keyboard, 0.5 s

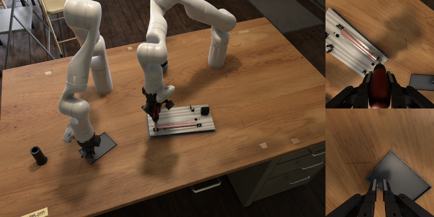R -311 1066 627, 0 100 0, 10 0 100, 12. L -33 937 758, 1 100 -1, -67 0 -75, 32. Camera 1109, 0 77 63, 100 0 0

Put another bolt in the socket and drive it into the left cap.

L> f1 x32
